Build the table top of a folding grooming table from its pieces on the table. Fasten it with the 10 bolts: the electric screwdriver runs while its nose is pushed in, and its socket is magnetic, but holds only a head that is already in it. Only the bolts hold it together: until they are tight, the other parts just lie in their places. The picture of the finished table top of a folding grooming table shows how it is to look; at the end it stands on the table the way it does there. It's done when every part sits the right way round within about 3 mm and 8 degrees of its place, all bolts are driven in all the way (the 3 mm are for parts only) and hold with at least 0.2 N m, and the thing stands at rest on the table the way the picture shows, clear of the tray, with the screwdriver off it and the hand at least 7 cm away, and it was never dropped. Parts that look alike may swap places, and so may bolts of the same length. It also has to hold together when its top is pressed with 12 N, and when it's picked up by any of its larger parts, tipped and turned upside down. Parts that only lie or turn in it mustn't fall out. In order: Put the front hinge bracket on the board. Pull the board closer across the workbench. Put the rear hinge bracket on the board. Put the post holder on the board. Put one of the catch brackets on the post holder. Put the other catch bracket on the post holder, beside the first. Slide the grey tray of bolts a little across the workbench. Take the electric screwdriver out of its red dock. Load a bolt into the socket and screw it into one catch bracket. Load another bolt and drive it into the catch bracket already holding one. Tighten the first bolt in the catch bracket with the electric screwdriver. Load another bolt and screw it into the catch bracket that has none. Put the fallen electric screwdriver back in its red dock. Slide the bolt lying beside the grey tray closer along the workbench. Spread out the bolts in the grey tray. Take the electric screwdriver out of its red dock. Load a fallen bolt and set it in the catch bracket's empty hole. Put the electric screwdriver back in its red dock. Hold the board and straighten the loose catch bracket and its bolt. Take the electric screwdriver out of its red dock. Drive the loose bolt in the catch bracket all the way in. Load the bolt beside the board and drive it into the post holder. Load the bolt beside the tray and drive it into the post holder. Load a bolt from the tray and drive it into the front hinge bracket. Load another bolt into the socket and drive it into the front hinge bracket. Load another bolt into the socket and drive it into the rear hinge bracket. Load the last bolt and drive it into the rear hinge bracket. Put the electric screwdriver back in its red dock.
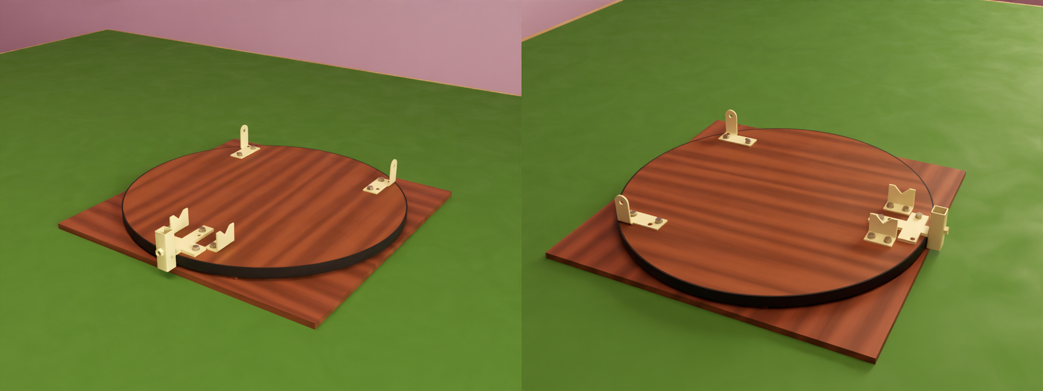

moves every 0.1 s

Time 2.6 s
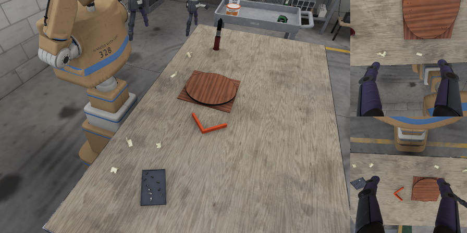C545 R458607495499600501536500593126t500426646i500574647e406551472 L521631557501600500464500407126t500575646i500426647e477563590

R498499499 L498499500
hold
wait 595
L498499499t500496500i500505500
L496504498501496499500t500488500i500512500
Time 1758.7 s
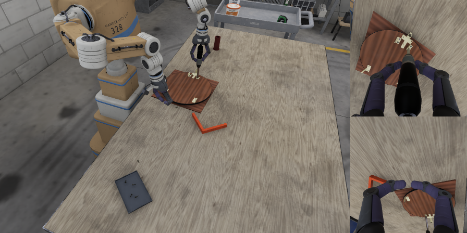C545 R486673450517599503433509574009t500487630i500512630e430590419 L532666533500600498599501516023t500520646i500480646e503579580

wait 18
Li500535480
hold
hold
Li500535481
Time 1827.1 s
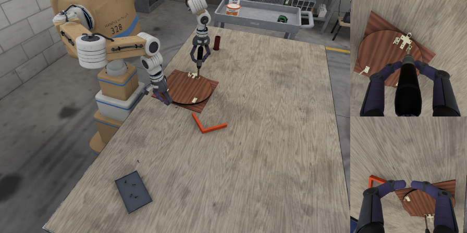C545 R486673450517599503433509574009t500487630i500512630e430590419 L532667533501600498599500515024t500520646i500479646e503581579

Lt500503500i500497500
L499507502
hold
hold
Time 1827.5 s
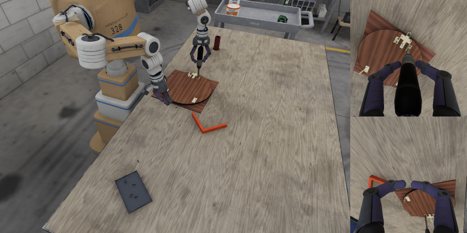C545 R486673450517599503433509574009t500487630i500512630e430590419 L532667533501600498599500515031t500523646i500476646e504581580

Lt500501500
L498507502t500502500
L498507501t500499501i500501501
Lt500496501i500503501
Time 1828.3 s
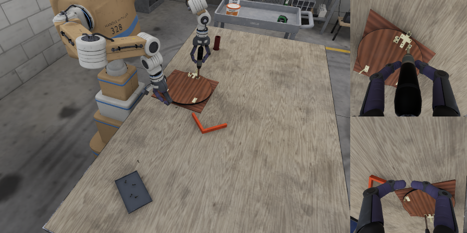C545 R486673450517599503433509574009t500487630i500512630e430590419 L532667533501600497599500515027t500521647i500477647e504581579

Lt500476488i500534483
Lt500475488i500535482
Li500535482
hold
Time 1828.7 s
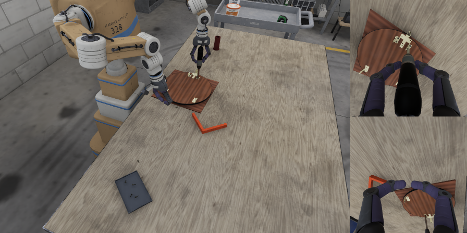C545 R486673450517599503433509574009t500487630i500512630e430590419 L532667533501600497599500515024t500519646i500479646e504581579

hold
hold
hold
hold
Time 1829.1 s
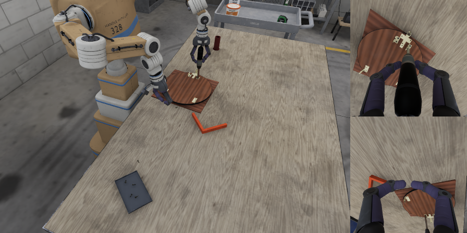C545 R486673450517599503433509574009t500487630i500512630e430590419 L532667533501600497599500515024t500520646i500479646e504581579

hold
hold
hold
hold
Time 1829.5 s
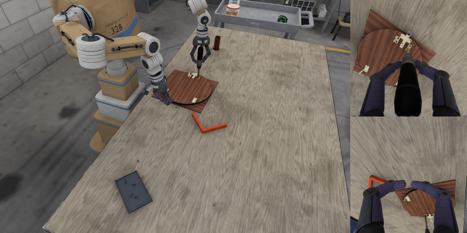C545 R486673450517599503433509574009t500487630i500512630e430590419 L532667533501600497599500515024t500520646i500479646e504581579

hold
hold
hold
hold
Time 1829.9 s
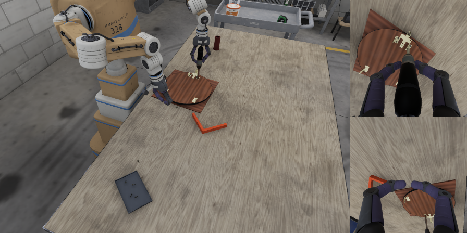C545 R486673450517599503433509574009t500487630i500512630e430590419 L532667533501600497599500515024t500520646i500479646e504581579

hold
hold
hold
hold
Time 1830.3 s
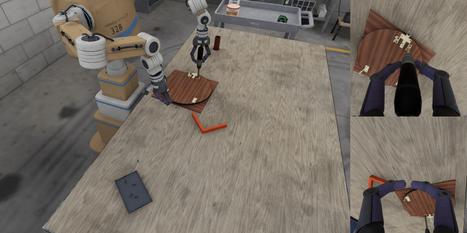C545 R486673450517599503433509574009t500487630i500512630e430590419 L532667533501600497599500515024t500520646i500479646e504581579

hold
hold
hold
hold
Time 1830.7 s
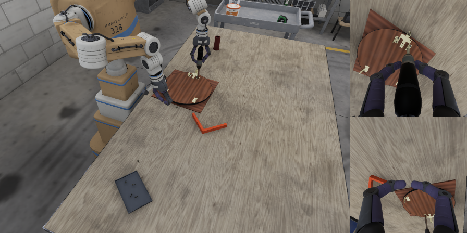C545 R486673450517599503433509574009t500487630i500512630e430590419 L532667533501600497599500515024t500520646i500479646e504581579

hold
hold
hold
hold
hold
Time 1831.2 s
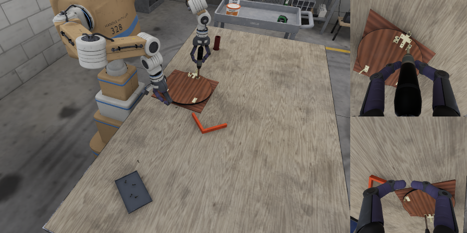C545 R486673450517599503433509574009t500487630i500512630e430590419 L532667533501600497599500515024t500520646i500479646e504581579

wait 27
Lt500486494i500521492
Lt500499500i500502500
Lt500502500i500498500
Lt500504500i500496500
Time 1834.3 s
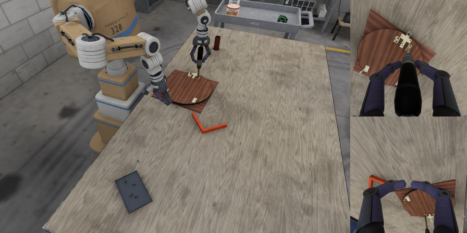C545 R486673450517599503433509574009t500487630i500512630e430590419 L532667533501600497599500515028t500522646i500477647e504581579

hold
hold
Lt500502500
hold
hold
Lt500501500
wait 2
L498506503t500495500i500505500
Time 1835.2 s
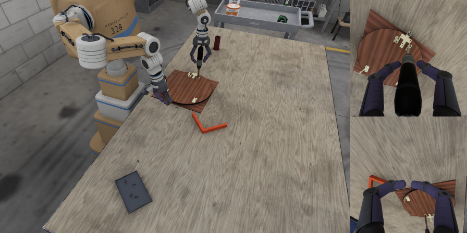C545 R486673450517599503433509574009t500487630i500512630e430590419 L532667533501600497599500515034t500526646i500475646e504581579

hold
Lt500495500
Lt500495500i500499500
Lt500493497i500512496
Lt500484494i500525490
Lt500476489i500537482
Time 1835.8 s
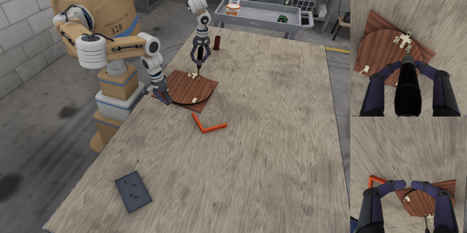C545 R486673450517599503433509574009t500487630i500512630e430590419 L532667533501600497599500515026t500521646i500478646e504581580

hold
Lt500476489
hold
hold
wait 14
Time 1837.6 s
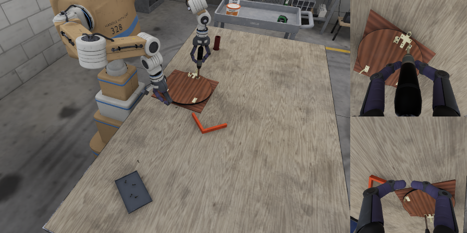C545 R486673450517599503433509574009t500487630i500512630e430590419 L532667533500600497599500515024t500520646i500479646e504581580

R501501503500499500500
R504507508499497501500
R509514515498494503500
R514521522498490504500
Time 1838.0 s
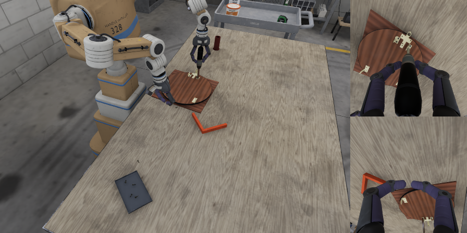C545 R488678454513599503428508569009t500487630i500512630e434592423 L532667533501600497599500515024t500520646i500479646e504581580

R517527528497487505500
R521530531497485506500
R522530532497486505500
R520528531497486505500
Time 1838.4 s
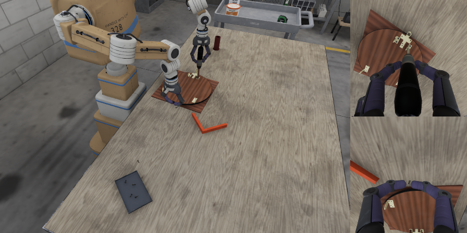C545 R497692468504600501414503551009t500487630i500512630e450599439 L532667533500600497599500515024t500520646i500479646e504581580

R515523527498488504500
R511516520499491502500
R507509512499495501500
hold
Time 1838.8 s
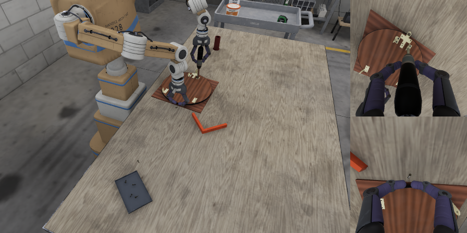C545 R501699475499600499409499541009t500487630i500512630e457604454 L532667533500600497599500515024t500520646i500479646e504581580

R500499501
hold
hold
hold
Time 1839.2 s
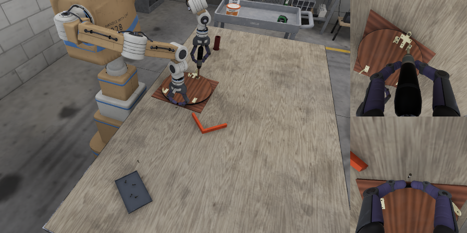C545 R502699475500600499409500541009t500487630i500512630e457604455 L532667533500600497599500515024t500520646i500479646e504581580

hold
hold
hold
hold
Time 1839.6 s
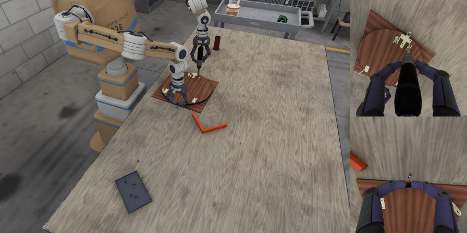C545 R502698475500600499409500541009t500487630i500512630e457604455 L532667533500600497599500515024t500520646i500479646e504581580

hold
hold
hold
hold
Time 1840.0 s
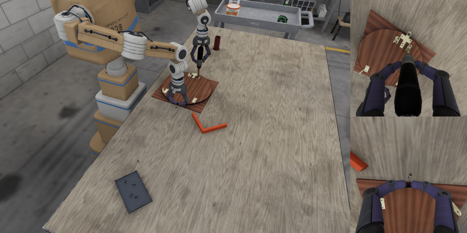C545 R502698475500600499409500541009t500487630i500512630e457604455 L532667533500600497599500515024t500520646i500479646e504581580

hold
hold
hold
hold
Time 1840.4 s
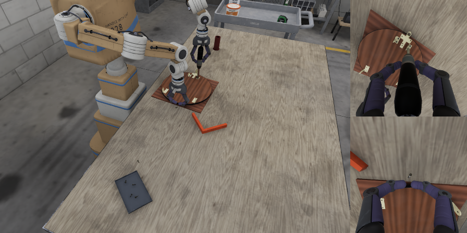C545 R502698475500600499409500541009t500487630i500512630e457604455 L532667533500600497599500515024t500520646i500479646e504581580

hold
hold
hold
hold
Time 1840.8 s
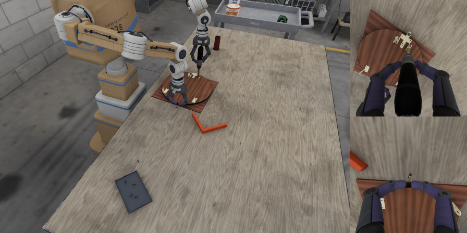C545 R502698475500600499409500541009t500487630i500512630e457604455 L532667533500600497599500515024t500520646i500479646e504581580

hold
hold
hold
hold
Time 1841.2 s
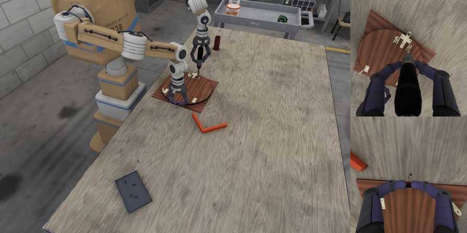C545 R502698475500600499409500541009t500487630i500512630e457604455 L532667533500600497599500515024t500520646i500479646e504581580

hold
hold
hold
hold
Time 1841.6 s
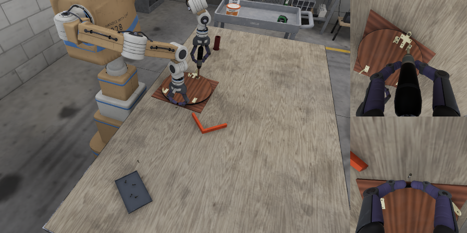C545 R502698475500600499409500541009t500487630i500512630e457604455 L532667533500600497599500515024t500520646i500479646e504581580

hold
hold
hold
hold
hold
hold
hold
hold
hold
hold
hold
hold
hold
Li500535483
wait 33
R498503500
R496510499
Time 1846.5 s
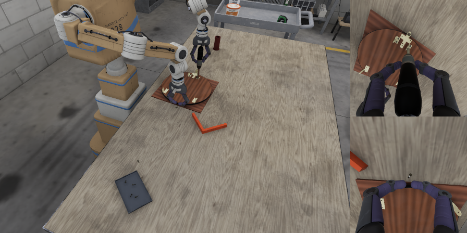C545 R502699475500600499409500541009t500487630i500512630e457605455 L532667533500600497599500515024t500520646i500479646e504581580

R496511499
R497508499500501500500
R499504500
R499503500
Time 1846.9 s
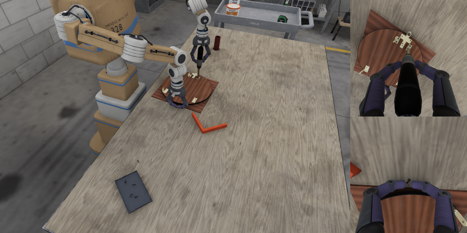C545 R501703474500600499409500542009t500487630i500512630e457607455 L532667533500600497599500515024t500520646i500479646e504581580

R499503501
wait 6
Rt500500501i500501501
Lt500476488
hold
hold
Lt500476489
hold
hold
hold
R499499501 L498504502
R500499501 L498501502
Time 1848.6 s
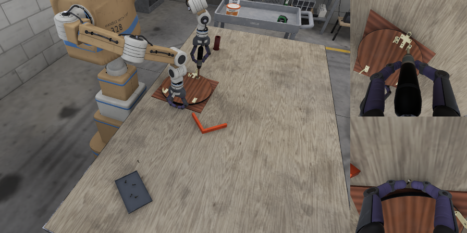C545 R501704474500600499409500542009t500487630i500513630e457608455 L532667533500600497599500515024t500519645i500479646e504581580

Ri500500501 L498496502
Rt500499501 L498490501
L498483501
L499474500
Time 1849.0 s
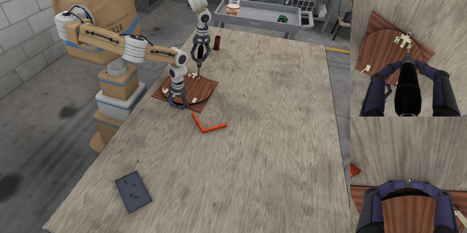C545 R501704474499600499409500542009t500488630i500513631e457608455 L532665533500600498599500515024t500520646i500479647e503578580

R498500500500500500500 L498474500
L498478499
L499486499
hold
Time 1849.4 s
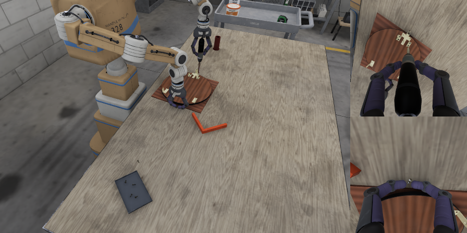C545 R501704474499600499409500542009t500487630i500513631e457608455 L533656532500600497599500515024t500520646i500479647e501574579

Rt500499500
Rt500504500i500495500 L498499501
Rt500505500
Ri500495500
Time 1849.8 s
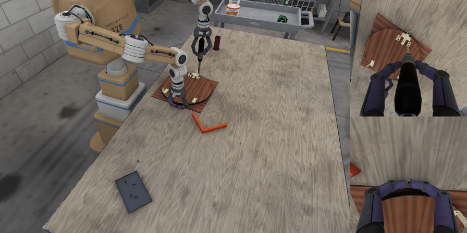C545 R501704474499600499409500542003t500490630i500510631e457608455 L533655532500600498599500515024t500520646i500479647e501574578

Rt500504500i500495500
Rt500504500i500495500
Rt500500499i500498499
Rt500502498i500495497
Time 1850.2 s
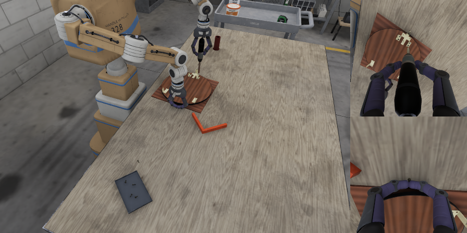C545 R501704474499600499409500542000t500493630i500507631e457608455 L533655532500600498599500515024t500520646i500479647e501574578

hold
Rt500503498i500495497
Rt500504498i500494497
Ri500493497
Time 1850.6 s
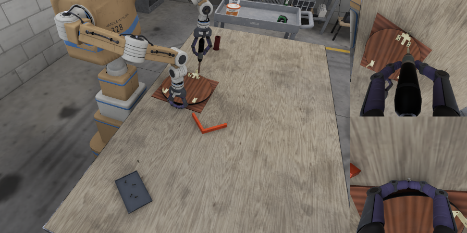C545 R501704474499600499409500542000t500493629i500506630e457608455 L533655532500600498599500515024t500520646i500479647e501574578

Rt500505497i500492496
hold
Rt500506497i500491495
hold
Rt500507496i500490494
Ri500489493
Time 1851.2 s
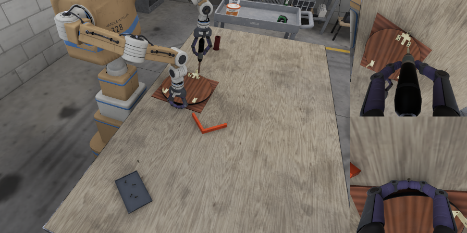C545 R501704474499600499409500542000t500493629i500506630e457608455 L533655532500600498599500515024t500520646i500479647e501574578

Rt500507495i500488492
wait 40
Li500535482
hold
hold
hold
hold
hold
hold
hold
hold
hold
hold
hold
hold
hold
hold
R498498501 L494494502500501500500e498495501
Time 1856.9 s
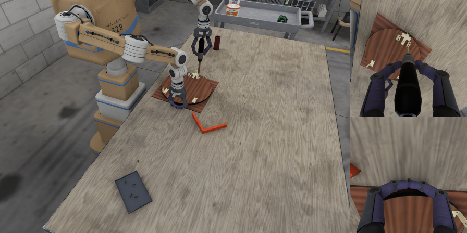C545 R501704474499600499409500542000t500493629i500506630e457608455 L533655532500600498599500515024t500520646i500479647e501574578

R498496501 L487489504500503500500
R498491502 L479481507500505500500
R497485502501502500500 L473474508500506499500
R498482504504505499500 L470471509500507499500e495475517
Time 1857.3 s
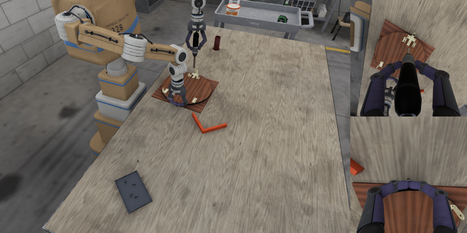C545 R501700475500600501410499544000t500493629i500506630e457606454 L523647534502600497600498507024t500520646i500479647e501566585

R499481507506509498500 L469471509500507500500e492473516
R499484511509513498500 L473475509500506501500
R499488513512517498500 L478479508500505501500
R500491515514520499500 L486487505500504501500
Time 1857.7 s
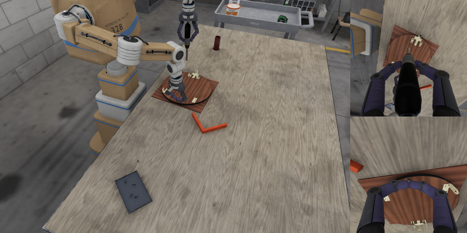C545 R501694480504599515422494562000t500493629i500506630e453604446 L513637538502600496600498498024t500520646i500479647e498557592

R500493516515521499500t500507496 L493493502
R500493516516521500500
R500493516516522501500
R501493516516522502500
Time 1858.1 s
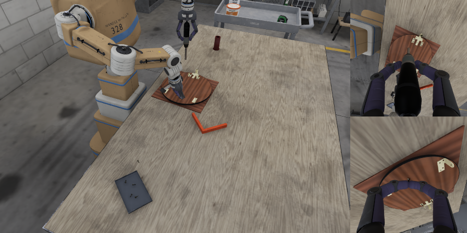C545 R502691486510594533443479579000t500493629i500506630e448610439 L512637538501600497600499497024t500520646i500479647e497556593

R501494516517521503500i500487492
R500495516517521504500
R500495516517520505500
R501494516518520506500e488515493
